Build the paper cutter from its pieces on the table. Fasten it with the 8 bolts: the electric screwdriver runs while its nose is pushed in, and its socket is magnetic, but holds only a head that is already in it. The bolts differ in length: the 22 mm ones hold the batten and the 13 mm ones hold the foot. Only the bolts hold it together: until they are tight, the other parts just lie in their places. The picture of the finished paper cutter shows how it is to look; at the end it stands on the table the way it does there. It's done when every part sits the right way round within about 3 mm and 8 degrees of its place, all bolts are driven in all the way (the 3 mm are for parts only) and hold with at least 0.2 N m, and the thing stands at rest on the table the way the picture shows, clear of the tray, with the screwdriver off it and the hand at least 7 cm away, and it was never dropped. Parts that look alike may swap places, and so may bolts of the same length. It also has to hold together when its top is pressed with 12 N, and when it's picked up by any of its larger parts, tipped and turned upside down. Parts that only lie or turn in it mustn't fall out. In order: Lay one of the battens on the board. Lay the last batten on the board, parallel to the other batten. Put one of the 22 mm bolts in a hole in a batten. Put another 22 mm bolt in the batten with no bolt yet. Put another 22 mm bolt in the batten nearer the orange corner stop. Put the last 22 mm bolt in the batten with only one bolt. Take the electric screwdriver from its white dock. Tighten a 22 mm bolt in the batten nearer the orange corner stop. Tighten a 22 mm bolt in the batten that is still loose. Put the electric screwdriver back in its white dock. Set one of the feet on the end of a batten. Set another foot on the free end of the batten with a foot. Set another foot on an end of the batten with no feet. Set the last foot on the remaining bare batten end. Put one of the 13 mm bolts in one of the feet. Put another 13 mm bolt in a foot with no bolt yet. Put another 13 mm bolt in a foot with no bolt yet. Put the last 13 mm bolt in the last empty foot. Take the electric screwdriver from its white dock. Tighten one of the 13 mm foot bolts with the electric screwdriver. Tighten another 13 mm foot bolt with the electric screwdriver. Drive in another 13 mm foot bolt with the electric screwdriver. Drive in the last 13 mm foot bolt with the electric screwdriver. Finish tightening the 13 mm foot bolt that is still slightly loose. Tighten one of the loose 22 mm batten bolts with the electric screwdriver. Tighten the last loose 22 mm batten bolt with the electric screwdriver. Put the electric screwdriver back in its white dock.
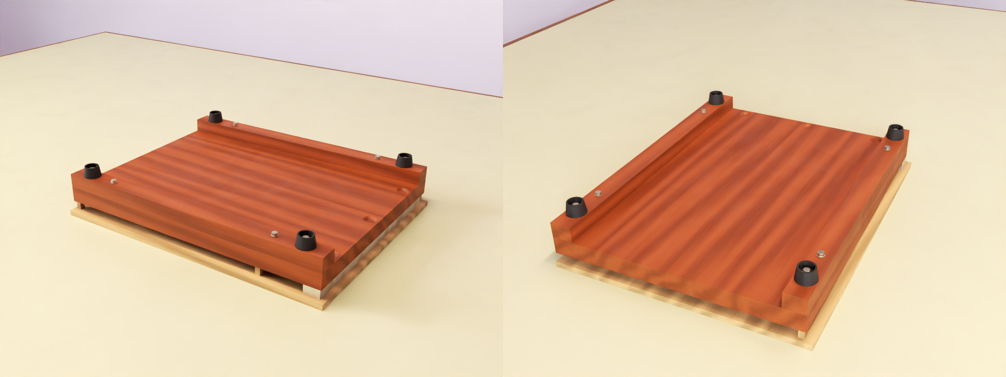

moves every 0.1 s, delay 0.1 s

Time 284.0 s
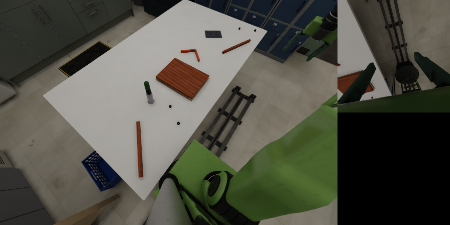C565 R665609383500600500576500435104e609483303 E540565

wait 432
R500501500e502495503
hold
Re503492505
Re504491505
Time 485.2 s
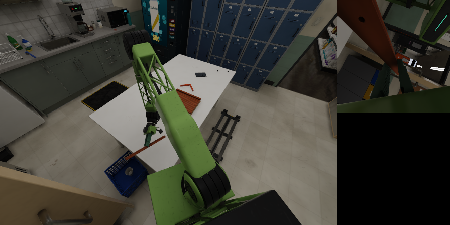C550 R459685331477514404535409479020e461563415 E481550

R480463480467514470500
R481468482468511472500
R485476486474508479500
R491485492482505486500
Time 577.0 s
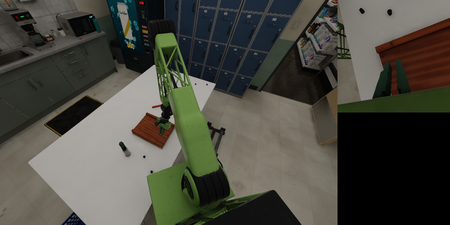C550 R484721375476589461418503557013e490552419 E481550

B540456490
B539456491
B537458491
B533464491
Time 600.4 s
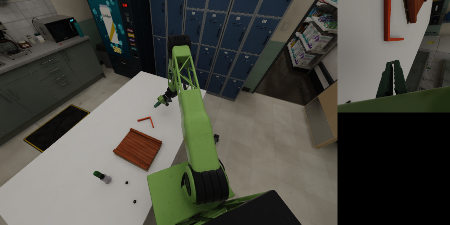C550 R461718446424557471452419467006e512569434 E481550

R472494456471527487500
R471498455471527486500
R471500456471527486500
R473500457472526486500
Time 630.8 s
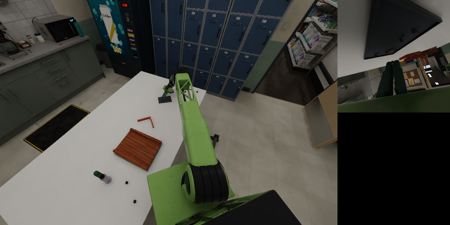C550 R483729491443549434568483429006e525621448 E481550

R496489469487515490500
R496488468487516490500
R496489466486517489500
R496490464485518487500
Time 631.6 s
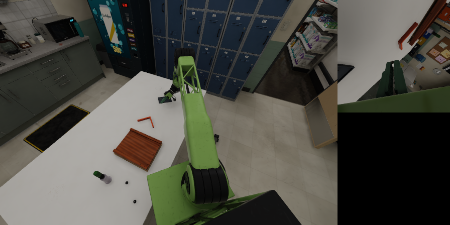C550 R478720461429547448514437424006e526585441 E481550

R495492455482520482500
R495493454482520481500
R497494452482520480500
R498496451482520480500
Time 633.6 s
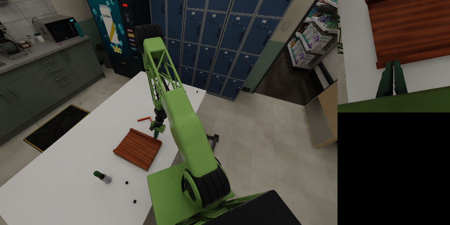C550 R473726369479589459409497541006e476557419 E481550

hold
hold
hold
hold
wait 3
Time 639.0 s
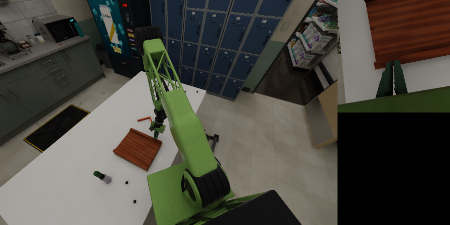C550 R473727369479589459409497541006e476558420 E481550

R499502500
R499502501
hold
R500501501
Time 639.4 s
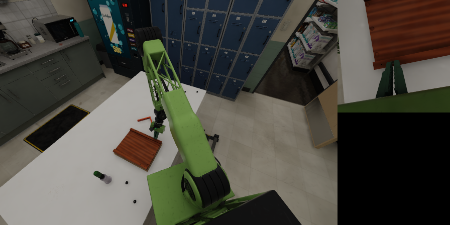C550 R472728369479589459409497541006e476559420 E481550

R499502501
hold
hold
hold
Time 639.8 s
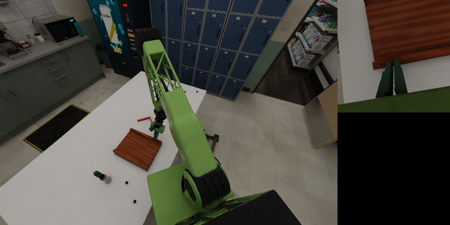C550 R472728369479589459409497541006e476560420 E481550

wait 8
R500500500
R500501500
R501503500
R501504499
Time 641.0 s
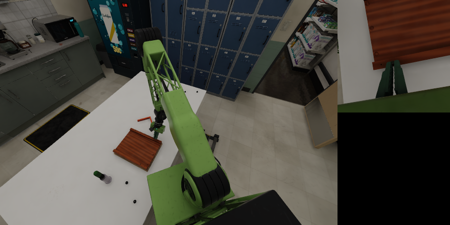C550 R472729369479589459409497541006e476561420 E481550

R500504499500500500514
R500503499500500500507
hold
hold
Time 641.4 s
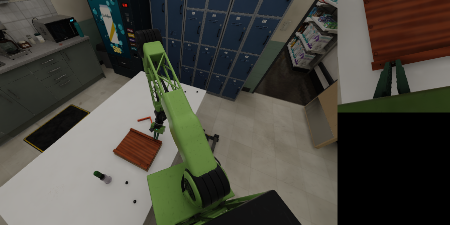C550 R473730369478589459409497541013e476562421 E481550

hold
hold
hold
hold
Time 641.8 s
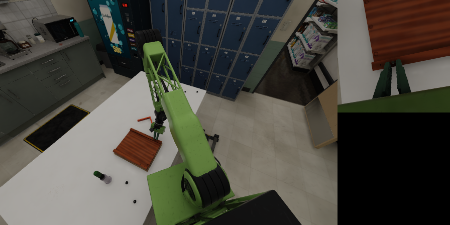C550 R473730369479589459409497541013e476562421 E481550

hold
hold
hold
hold
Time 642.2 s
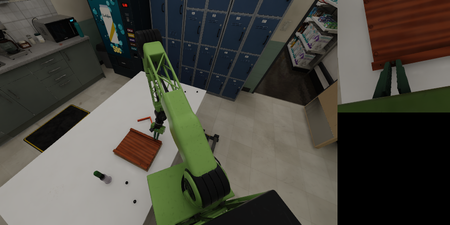C550 R473730369479589459409497541013e476562421 E481550

hold
hold
hold
hold
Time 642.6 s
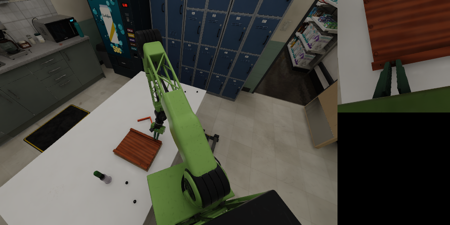C550 R473730369479589459409497541013e476562421 E481550

hold
hold
hold
hold
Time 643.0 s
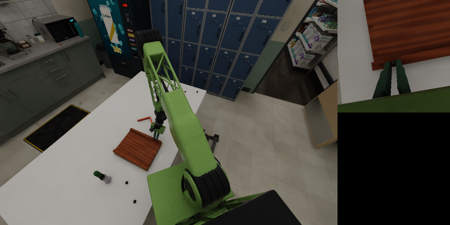C550 R473730369479589459409497541013e476562421 E481550

hold
hold
hold
hold
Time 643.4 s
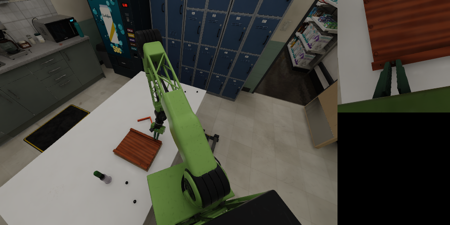C550 R473730369479589459409497541013e476562421 E481550

hold
hold
hold
hold
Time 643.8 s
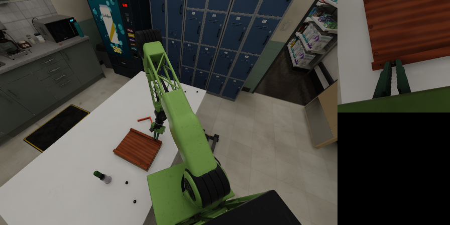C550 R473730369479589459409497541013e476562421 E481550

hold
hold
hold
hold
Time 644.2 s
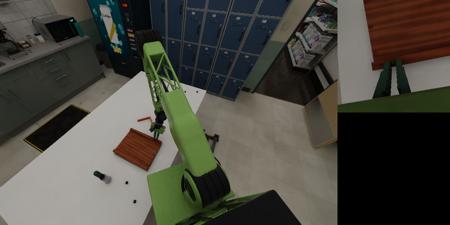C550 R473730369479589459409497541013e476562421 E481550

hold
hold
hold
hold
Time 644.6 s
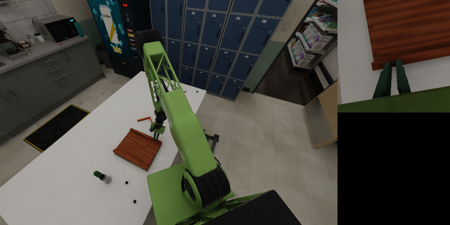C550 R473730369479589459409497541013e476562421 E481550

hold
hold
hold
hold
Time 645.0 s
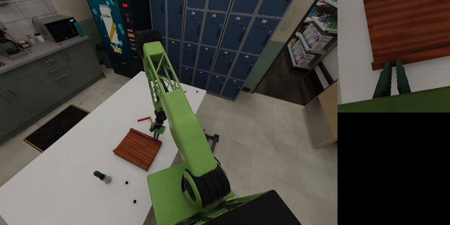C550 R473730369479589459409497541013e476562421 E481550

hold
hold
hold
hold
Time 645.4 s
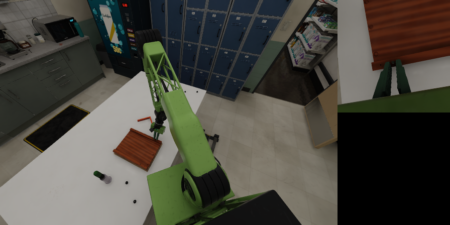C550 R473730369479589459409497541013e476562421 E481550

hold
hold
hold
hold
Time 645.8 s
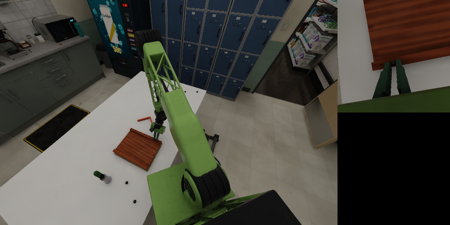C550 R473730369479589459409497541013e476562421 E481550

hold
hold
hold
hold
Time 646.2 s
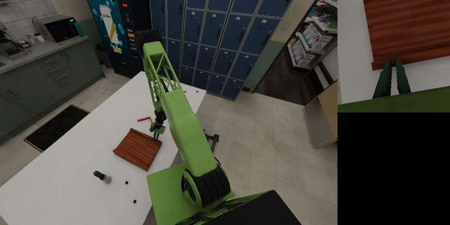C550 R473730369479589459409497541013e476562421 E481550

hold
hold
hold
hold
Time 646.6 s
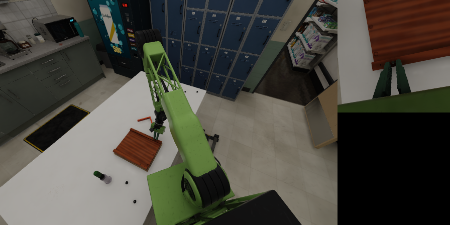C550 R473730369479589459409497541013e476562421 E481550

hold
hold
hold
hold
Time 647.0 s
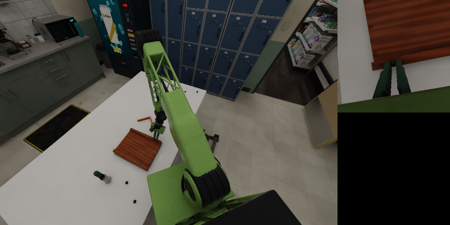C550 R473730369479589459409497541013e476562421 E481550

hold
R500499500
R500496500
R500491503501502500500
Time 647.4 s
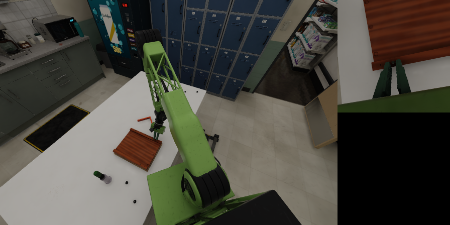C550 R473730369479589459409497541013e476561421 E481550

R499486511502508498500
R499483522503516497500
R499487536506525495500
R501493547508533494508
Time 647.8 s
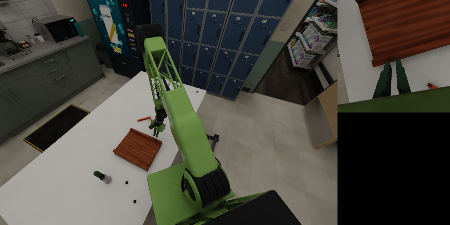C550 R472724376475591467418498557013e481552418 E481550

R502496550508535494500
R503496552508535494500
R503496553508535494500
R503496554508534495500
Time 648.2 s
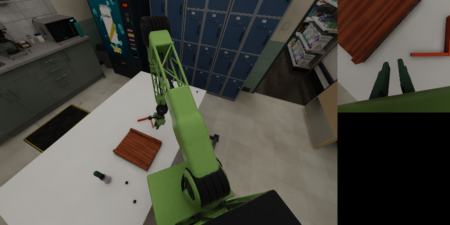C550 R473722399473596492458496591021e487546416 E481550

R504497554506528493500
R504499551504520490500
R504501551501511488500
R505503552498503485500
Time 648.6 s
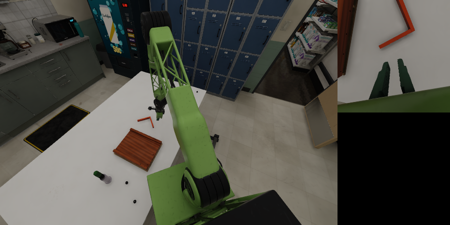C550 R476721422485599507493492599021e486543414 E481550

R506504552497500484500
R506503551496500484500
R506501552495501483500
R506503550494502482500
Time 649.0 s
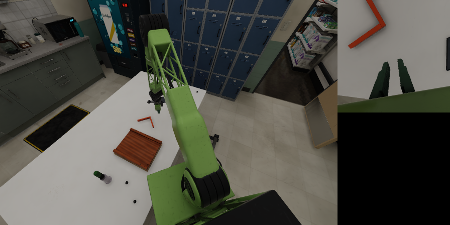C550 R479722444509600501494499600021e483548417 E481550

R507506547494503480500
R508506546495504479500
R507507543496505478500
R505508539497506478500
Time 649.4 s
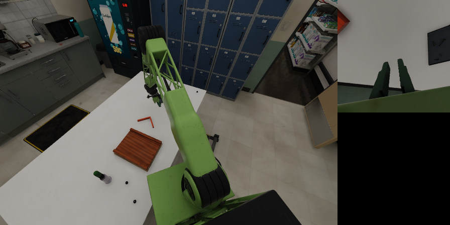C550 R482725467540591489503511599021e477565423 E481550

R504507536498507479500
R505505534499507480500
R506505533499507480500
R505506533500507481500
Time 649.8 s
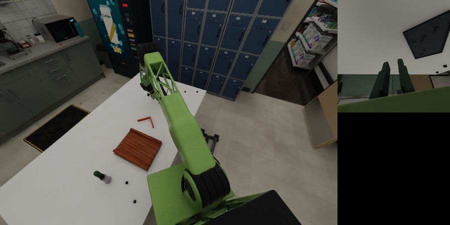C550 R484727481561577481516511598021e472588430 E481550

R504507530501508483500
R504508527502508484500
R504511522502506486500
R503514516502505489500
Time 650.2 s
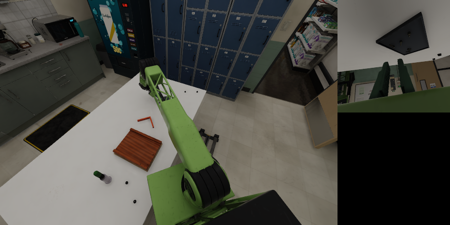C550 R486730494576559473531504595021e471613434 E481550

R502513510502503493500
R501513505501501497500
R500510502
R500506501500500499500
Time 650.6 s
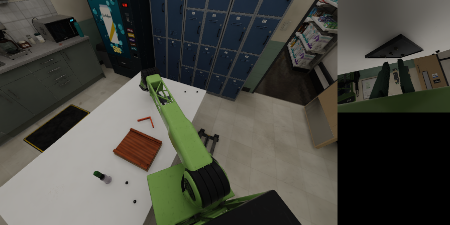C550 R487736497578555471534500594021e470624435 E481550

hold
hold
hold
hold
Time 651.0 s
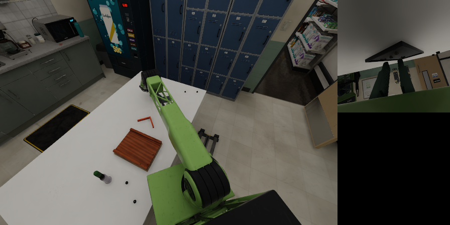C550 R487736497579554471534500594021e470625435 E481550

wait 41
R500500500500500500494
R500501500500499500500
R500503499
R500505499500498500500
R501506499
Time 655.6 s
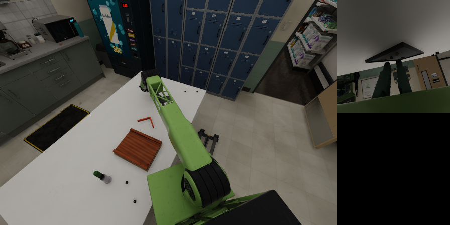C550 R487737497579554472533500594015e470625435 E481550

R501506499
R501505499
R501503500
R500502500
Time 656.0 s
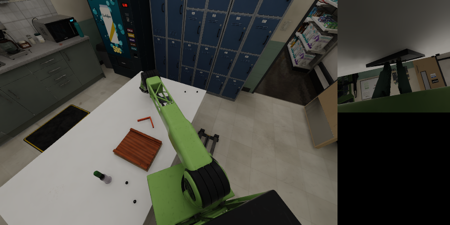C550 R487739497579554473532500595015e470626435 E481550

hold
R500502500500500500493
R500502500500500500493
R500502500500500501488
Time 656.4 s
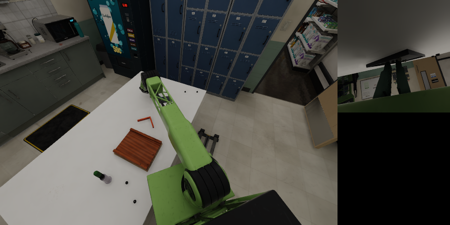C550 R487739497580554473532500595007e470627435 E481550

hold
hold
hold
hold
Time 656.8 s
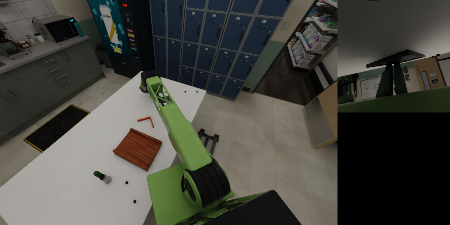C550 R487739497579554473532500595006e470627435 E481550

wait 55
R500501501
R500498501
R500493500
R500485500
R500481500
R500483500
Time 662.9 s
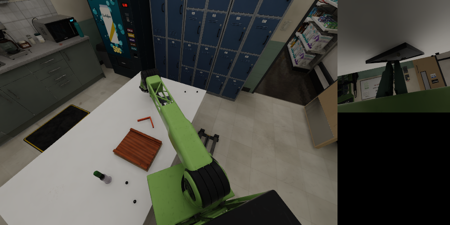C550 R487735497579555473532500595006e470621435 E481550

R500487499
R500494499
hold
hold
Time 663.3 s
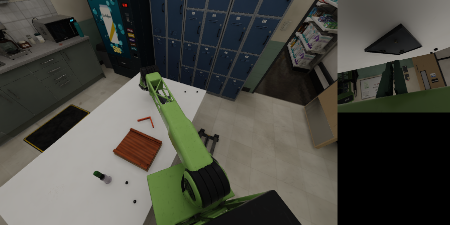C550 R487730496579555473532500595006e470618434 E481550

hold
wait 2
B498502503
B491509513
B482518527
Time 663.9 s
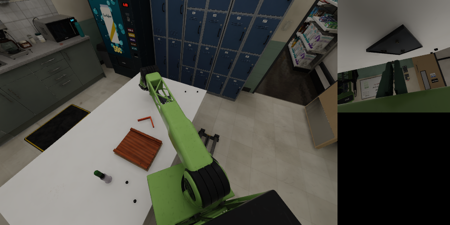C550 R487731496579555472533501594006e472618436 E481550

B474528540
B469536551
B465543558
B464547562
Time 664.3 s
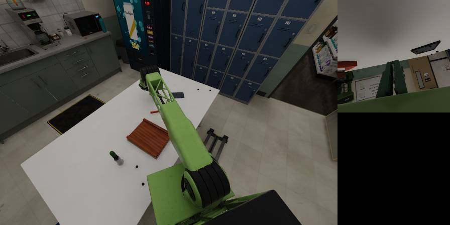C550 R487730496579555473532501595006e476618439 E481550

B466550563
B470549561
B475545556
B482539547
